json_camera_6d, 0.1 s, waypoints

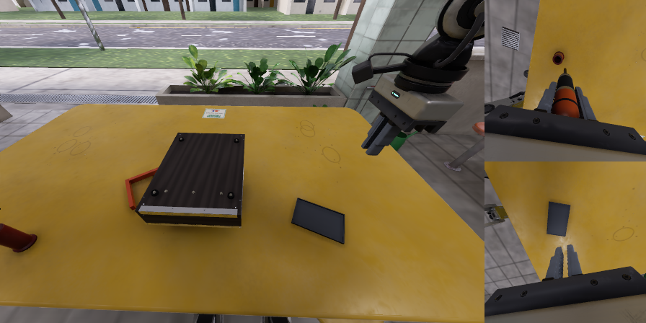R 267 -31 332, -1 70 71, 5 -71 70, 10. L -596 11 284, 1 70 71, -7 -71 70, 34. Base. Head 0 45. Camera 486, 0 -71 -71
{"right": {"position": [0.267, -0.031, 0.332], "rotation": [-0.999, -0.042, 0.024, 0.047, -0.711, 0.701], "gripper": 0.010}, "left": {"position": [-0.596, 0.011, 0.284], "rotation": [-0.998, 0.055, -0.043, -0.070, -0.709, 0.702], "gripper": 0.034}, "base": [0.000, 0.000, 0.000], "head": [0.000, 0.787]}

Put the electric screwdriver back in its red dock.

{"right": {"position": [0.267, -0.031, 0.333], "rotation": [-0.999, -0.046, 0.018, 0.046, -0.710, 0.703], "gripper": 0.010}, "left": {"position": [-0.605, 0.028, 0.271], "rotation": [-0.995, 0.067, -0.069, -0.096, -0.708, 0.699], "gripper": 0.024}, "base": [0.000, 0.000, 0.000], "head": [0.003, 0.787]}
